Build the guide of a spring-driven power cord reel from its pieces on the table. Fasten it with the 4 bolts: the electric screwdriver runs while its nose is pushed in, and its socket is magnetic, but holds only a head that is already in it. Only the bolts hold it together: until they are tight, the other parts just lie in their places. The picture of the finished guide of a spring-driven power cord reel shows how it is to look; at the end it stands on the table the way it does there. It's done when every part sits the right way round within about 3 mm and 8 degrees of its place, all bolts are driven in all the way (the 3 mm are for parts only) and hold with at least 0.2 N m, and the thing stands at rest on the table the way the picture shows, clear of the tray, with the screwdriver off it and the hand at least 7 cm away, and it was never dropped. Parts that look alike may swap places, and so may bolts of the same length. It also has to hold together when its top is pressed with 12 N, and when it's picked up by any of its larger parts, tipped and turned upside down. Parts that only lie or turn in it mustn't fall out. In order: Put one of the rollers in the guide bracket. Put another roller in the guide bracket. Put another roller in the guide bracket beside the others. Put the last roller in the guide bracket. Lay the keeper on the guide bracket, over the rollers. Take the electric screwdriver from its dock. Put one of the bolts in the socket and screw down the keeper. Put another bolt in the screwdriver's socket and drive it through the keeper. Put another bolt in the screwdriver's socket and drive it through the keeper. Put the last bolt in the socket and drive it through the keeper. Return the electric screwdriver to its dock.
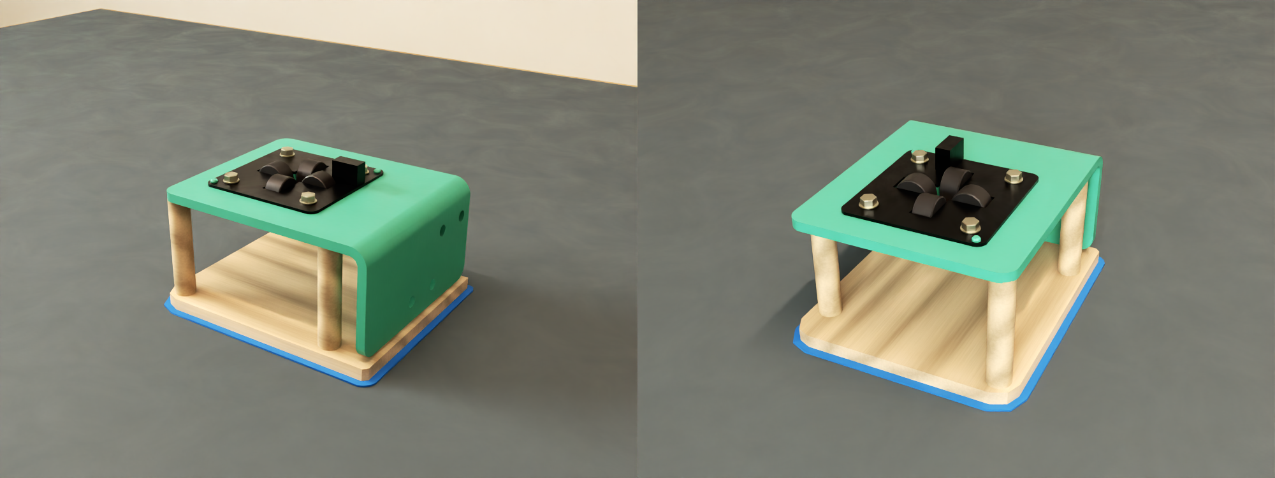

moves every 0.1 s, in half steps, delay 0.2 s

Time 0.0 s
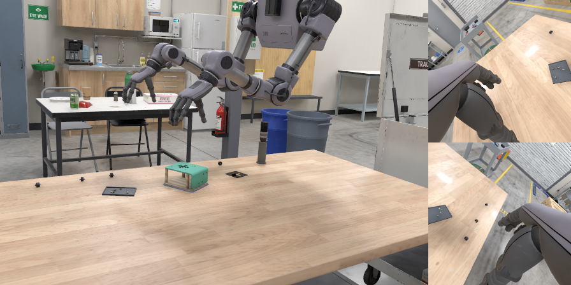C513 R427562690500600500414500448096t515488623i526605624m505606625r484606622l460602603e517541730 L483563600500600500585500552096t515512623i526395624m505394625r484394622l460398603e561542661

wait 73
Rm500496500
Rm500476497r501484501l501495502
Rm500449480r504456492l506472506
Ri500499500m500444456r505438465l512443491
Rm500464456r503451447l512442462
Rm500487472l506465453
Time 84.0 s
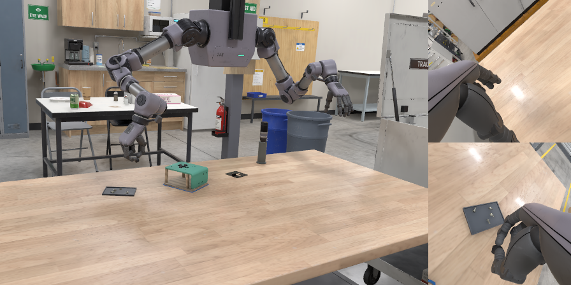C513 R443613646518596523428528437000t515535608i521554610m505544568r488541561l473538555e410533716 L648570755500600500454500589096t515512623i526395624m505394625r484394622l460398603e608562844

B494540532
B496530524
B497521517
B499510508
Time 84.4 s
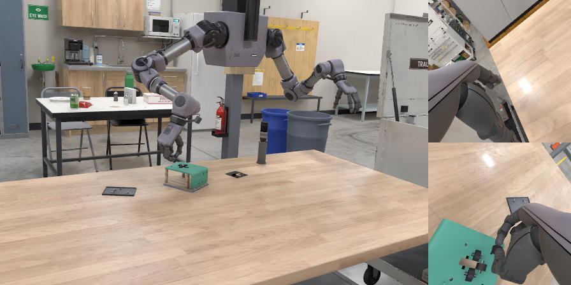C513 R473612654515596524435528429000t515535608i521554610m505544568r488541561l473538555e430533719 L665570785500600500445500583096t515512623i526395624m505394625r484394622l460398603e614562867

hold
hold
hold
hold
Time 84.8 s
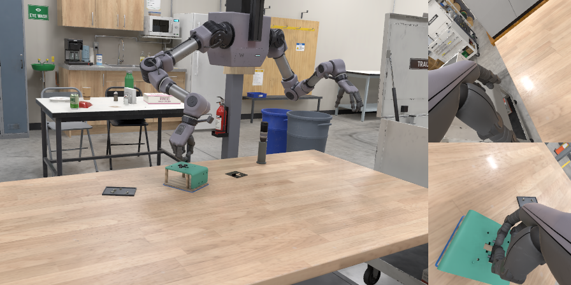C513 R478612655515596524437528428000t515535608i521554610m505544568r488541561l473538555e433532720 L667570790500600500443500582096t515512623i526395624m505394625r484394622l460398603e615562870

hold
hold
hold
hold
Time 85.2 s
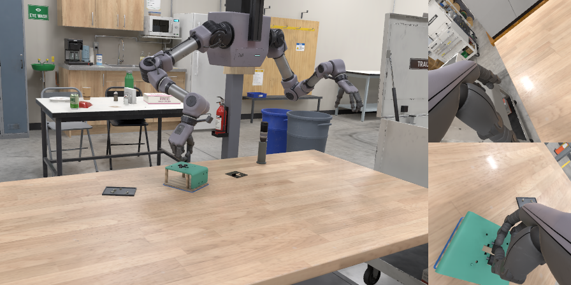C513 R478612655515596525437528428000t515535608i521554610m505544568r488541561l473538555e433532720 L667570790500600500443500582096t515512623i526395624m505394625r484394622l460398603e615562869

hold
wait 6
R502504499
R504508498500498500500
R506508499
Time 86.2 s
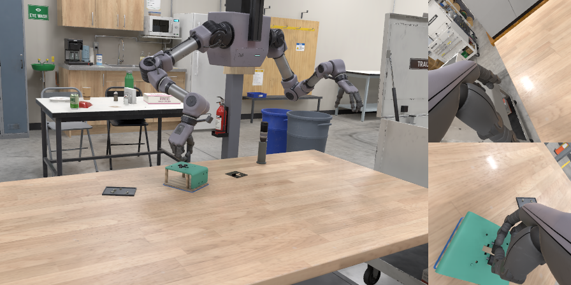C513 R478612655515596525437528428000t515535608i521554610m505544568r488541561l473538555e433533720 L667570790500600500443500582096t515512623i526395624m505394625r484394622l460398603e615562870

R505508497t501503499
R504510498
R504510498
R502510499
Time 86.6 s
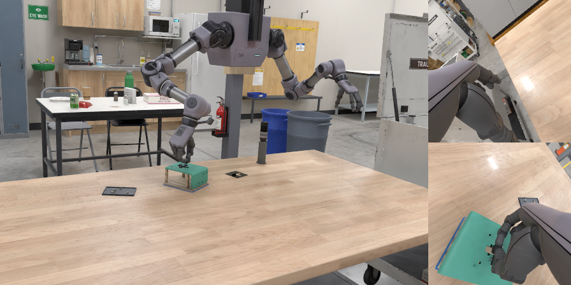C513 R479614654515596525437528427000t515536608i521554610m505544568r488541561l473538555e436538722 L667570790500600500443500582096t515512623i526395624m505394625r484394622l460398603e615562870

R502510499498500501500
R500508500
R500506500
R499506498
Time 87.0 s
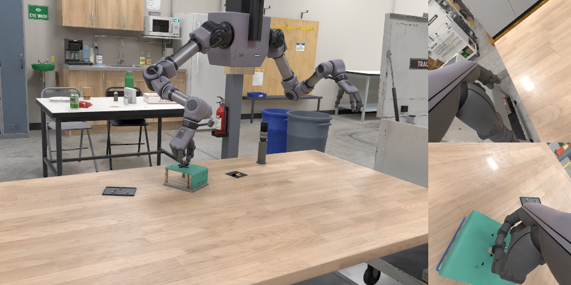C513 R479616654514596524437528427000t515536608i521554610m505544568r488541561l473538555e437542724 L667570790500600500443500582096t515512623i526395624m505394625r484394622l460398603e615562869

R499506498
hold
R501504497496500502500
R502504499489500506500
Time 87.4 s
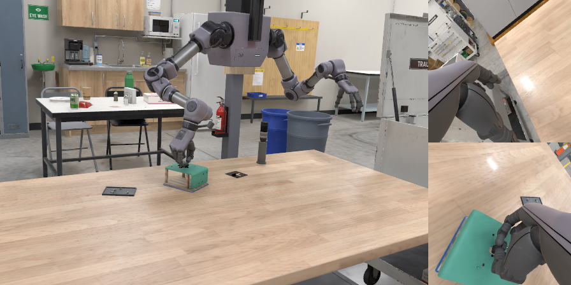C513 R479617654514596524437528427000t515536608i521554610m505544568r488541561l473538555e438543724 L667570790500600500443500582096t515512623i526395624m505394625r484394622l460398603e615562870

R502504504484500508500
R501504506481500510500
R503504505478500514500i500497498
R504504507478500514500
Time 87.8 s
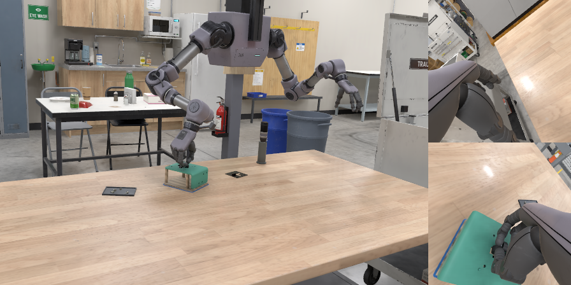C513 R479618654509599514436516425000t515535609i521554610m505544568r488541561l473538555e440548729 L667570790500600500443500582096t515512623i526395624m505394625r484394622l460398603e615562870

R504506507479500511500
R502506504486500507500
R501508502
R500506500498500501500
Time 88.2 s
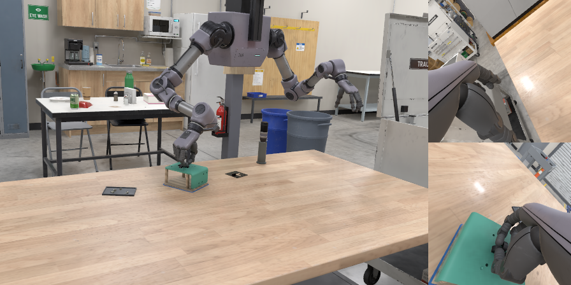C513 R479619655500600500435500424000t515535609i521554610m505544568r488541561l473538555e444556737 L667570790500600500443500582096t515512623i526395624m505394625r484394622l460398603e615562869

R500506500
R500504500
hold
hold
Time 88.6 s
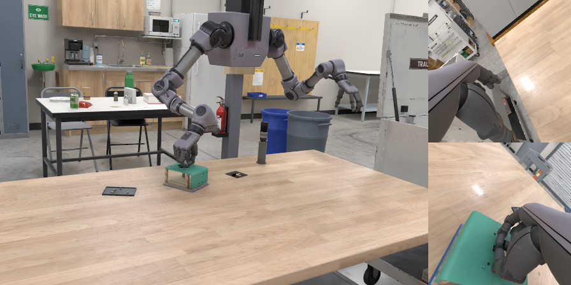C513 R480620654500600500435500424000t515535609i521554610m505544568r488541561l473538555e445557738 L667570790500600500443500582096t515512623i526395624m505394625r484394622l460398603e615562870

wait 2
Rt501502499
Rt500501500i500499500
Rt500499500i500501500
R500502500
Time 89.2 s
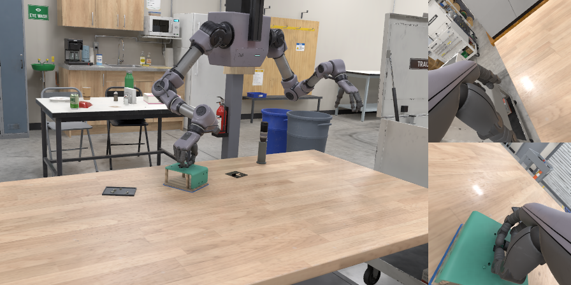C513 R480620654500600500435500424000t515535609i521554610m505544568r488541561l473538555e445557738 L667570790500600500443500582096t515512623i526395624m505394625r484394622l460398603e615562870

hold
Rt500498500i500502500
Rt500497500i500503500
Ri500505500m500500501r500500501l500500501
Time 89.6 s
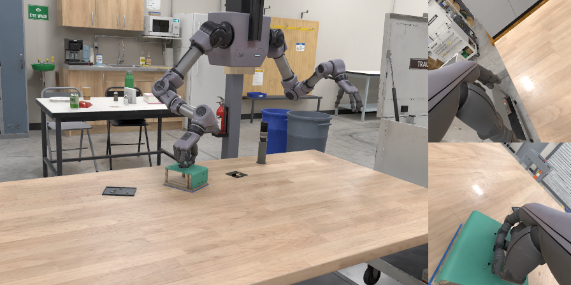C513 R480620654500600500435500424000t515534609i522555610m505544568r488541561l473538555e446557738 L667570790500600500443500582096t515512623i526395624m505394625r484394622l460398603e615562870

Rt500499500m500500503r500499503l500499503
Rt500501500m500500504r500499504
Rm500500504l500499503
R500496500m500500503r500500502l500500502
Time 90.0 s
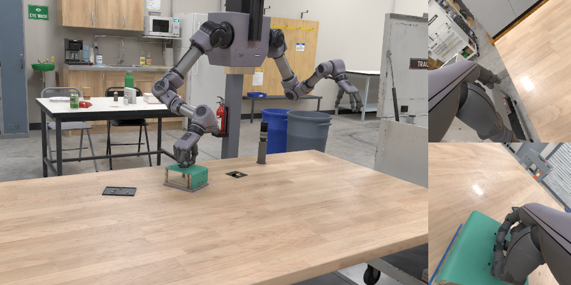C513 R480620654500600500435500424005t515532609i522559610m505543570r489540563l473538557e446557738 L667570790500600500443500582096t515512623i526395624m505394625r484394622l460398603e615562870

R500492500t500499500i500501500
R500480500t500497500i500503500r500500501
R498466501
R500458500
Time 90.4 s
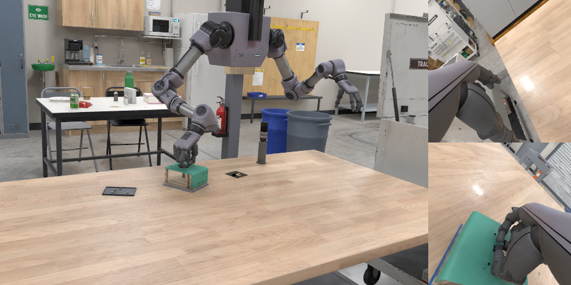C513 R480619655500600500435500424004t515533609i522560610m505543574r489540565l473538559e444556737 L667570790500600500443500582096t515512623i526395624m505394625r484394622l460398603e615562870

R500464500i500501500
R500478500
hold
R500498500
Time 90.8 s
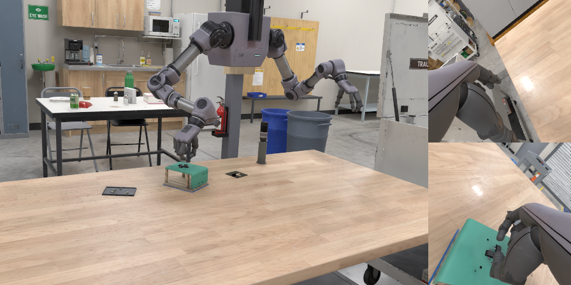C513 R480612655500600499435499424008t515530609i522563610m505543574r489540566l473538559e439550734 L667570790500600500443500582096t515512623i526395624m505394625r484394622l460398603e615562870

hold
hold
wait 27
R505502504500496500500t500501500i500499500
R515504512500490500500
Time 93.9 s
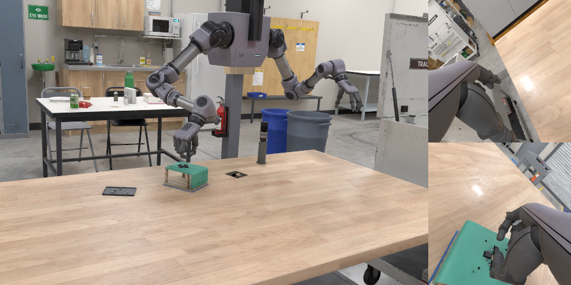C513 R480611655500600500435500424008t515530609i522563610m505543574r489540566l473538559e439549733 L667570790500600500443500582096t515512623i526395624m505394625r484394622l460398603e615562870

R529510525500478500500
R549516537500462500500
R565520550500448500500
R578522558500438500500
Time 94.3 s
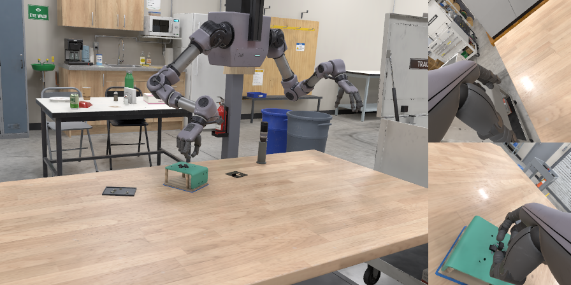C513 R486613659500600500449500414007t515531609i522562610m505543574r489540566l473538559e441553739 L667570790500600500443500582096t515512623i526395624m505394625r484394622l460398603e615562869

R585522562500434500500
R586524563499434498500
R586524563501432497500
R586524563501432497500
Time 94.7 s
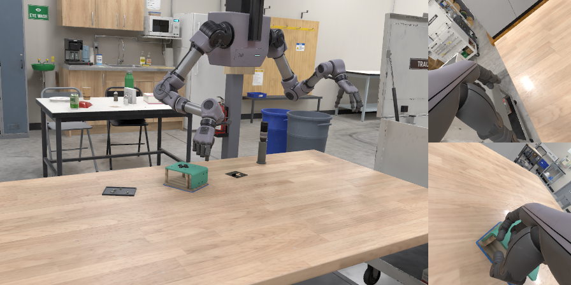C513 R503618672499600499493499400007t515531609i522562610m505543574r489540566l473538559e448563756 L667570790500600500443500582096t515512623i526395624m505394625r484394622l460398603e615562869

R587524562501434497500
R583524558499440498500
R567520546499450498500
R549516533501462497500
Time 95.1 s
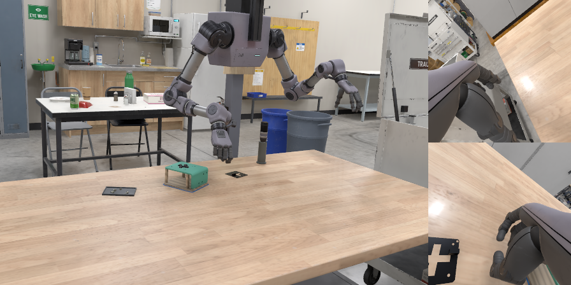C513 R521623685499600499539499408007t515531609i522562610m505543574r489540566l473538559e458569769 L667570790500600500443500582096t515512623i526395624m505394625r484394622l460398603e615562869

R527508517502476499500
R513504507502488499500
hold
hold
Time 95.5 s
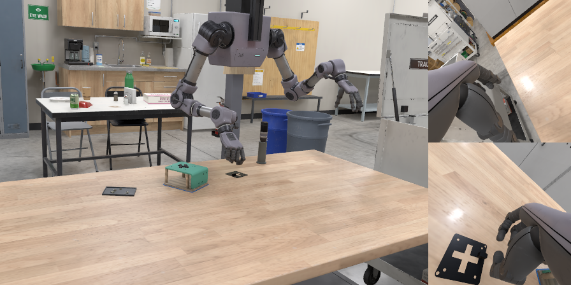C513 R528625690499600499557500418007t515531609i522562610m505543574r489540566l473538559e463570772 L667570790500600500443500582096t515512623i526395624m505394625r484394622l460398603e615562869

hold
hold
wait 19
R499510503
R499526503
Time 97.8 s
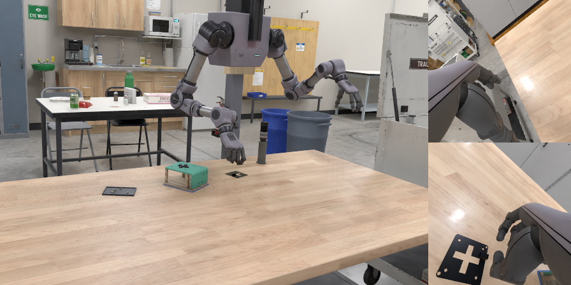C513 R528625690500600499556500417007t515531609i522562610m505543574r489540566l473538559e463570772 L667570790500600500443500582096t515512623i526395624m505394625r484394622l460398603e615562870

R500542504
R502550504
R501546502
R500534500
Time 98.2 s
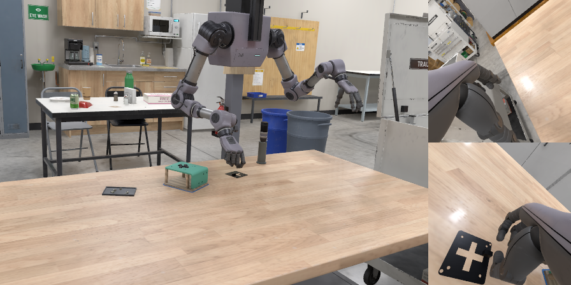C513 R528631690500600500557500418007t515531609i522562610m505543574r489540566l473538559e465571773 L667570790500600500443500582096t515512623i526395624m505394625r484394622l460398603e615562870

R500522500
R500510500
hold
hold
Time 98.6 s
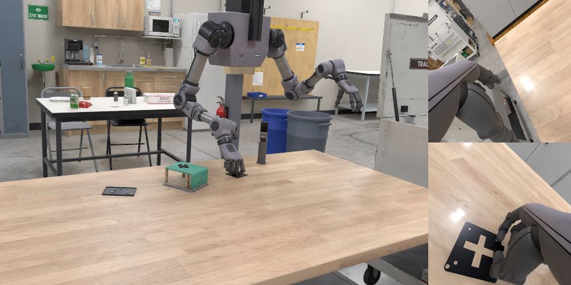C513 R528638690500600500557500418007t515531609i522562610m505543574r489540566l473538559e467572773 L667570790500600500443500582096t515512623i526395624m505394625r484394622l460398603e615562869

R500500500t500501500i500498500
Rt500504500i499495500
hold
Rt500504500i499495500
Rt500503500i499495500
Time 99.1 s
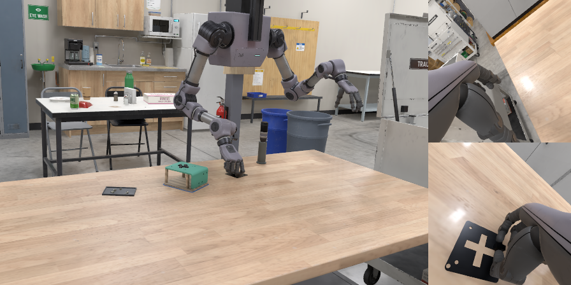C513 R528638690500600499557500418002t515534609i522558610m505543574r489540566l473538559e467572773 L667570790500600500443500582096t515512623i526395624m505394625r484394622l460398603e615562870

Rt500503500i499495500
Rt501504500i500497500
Rt501502498i500497498
Rt501507495i499493494m500500498r500500498l500500498
Rt502512493i499489492m500500497r500500497
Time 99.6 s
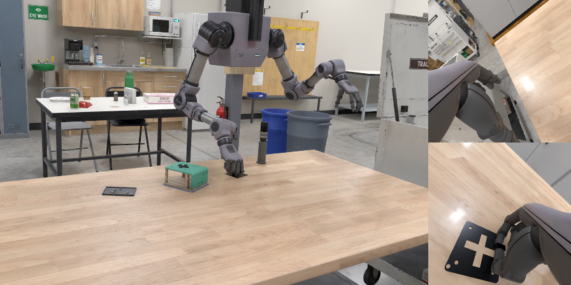C513 R528638690500600499557500418000t515536610i521554611m505543574r489540566l473538559e467572773 L667570790500600500443500582096t515512623i526395624m505394625r484394622l460398603e615562870

Rt502514493i499487492m500500497l500500497
Rm500500497r500500497
Rm500500497r500500497l500500498
Rm500500497l500500498
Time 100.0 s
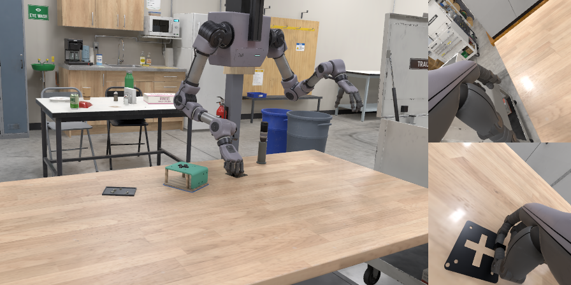C513 R528638691500600500557500418000t515536608i521553610m505543571r489540563l473538557e467572773 L667570790500600500443500582096t515512623i526395624m505394625r484394622l460398603e615562870

Rm500500497r500500497l500500498
Rm500500497l500500498
Rm500500497r500501497l500501498
Rm500500497l500501498
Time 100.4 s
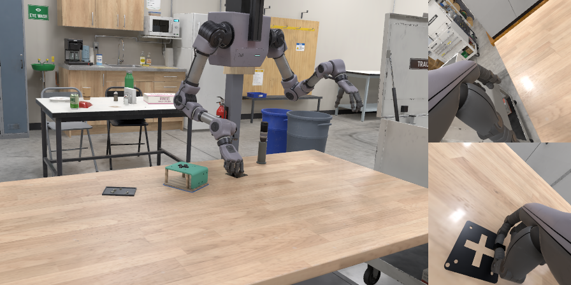C513 R528638691500600500557500418000t515536609i521553610m505544567r489540560l473538554e467572773 L667570790500600500443500582096t515512623i526395624m505394625r484394622l460398603e615562870

Rr500501498l500501498
Rm500501498r500501499
Rr500501499l500501499
R500498500r500501499
R500492500r500501499l500501499
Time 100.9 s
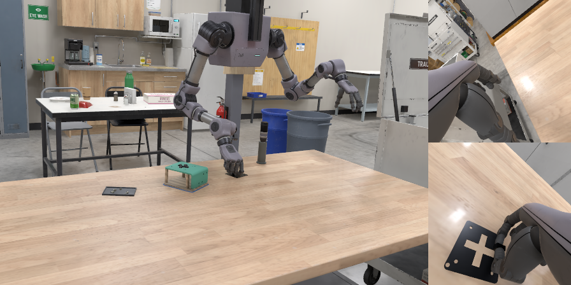C513 R528638691500600499557500418000t515536609i521553610m505544563r488542557l473539552e467572773 L667570790500600500443500582096t515512623i526395624m505394625r484394622l460398603e615562870

R498480496500498500500
R492462493500490500500
R481446485500480500500
R466436475502464499500
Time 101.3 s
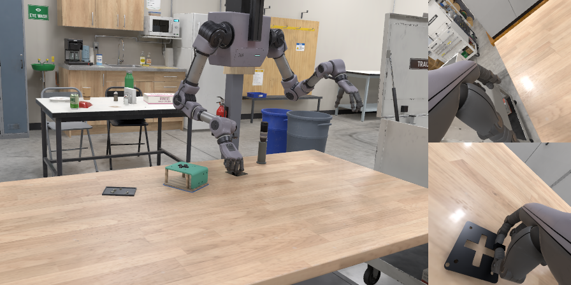C513 R528634690500600499559499419000t515536609i521553610m505545563r488543556l472540551e464571772 L667570790500600500443500582096t515512623i526395624m505394625r484394622l460398603e615562870

R457430466501450497500
R453434462501444497500
R453442462504442498500
R453454462504442498500
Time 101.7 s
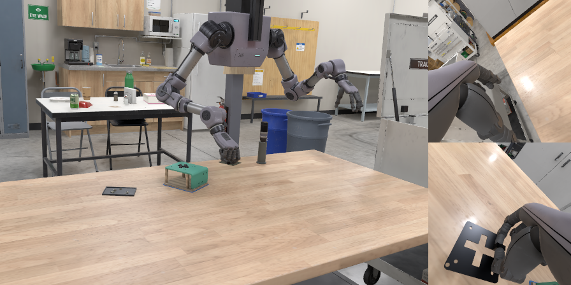C513 R519620684501600499581499442000t515536609i521553610m505545563r488543556l472540551e440556751 L667570790500600500443500582096t515512623i526395624m505394625r484394622l460398603e615562870

R453466462504444498500
R454478463504446498500
R459490465504450498500
R461496464504452498500i499487491
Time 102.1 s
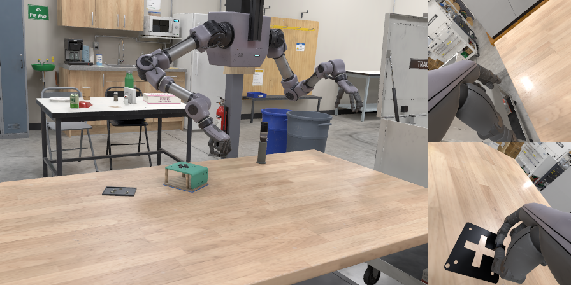C513 R509613677501600502598499480000t515537609i521553610m505545563r488543556l472540551e428524720 L667570790500600500443500582096t515512623i526395624m505394625r484394622l460398603e615562870

R457498462503446501500
R453500457503440501500
R450502456504436498500
R449506455504434500500
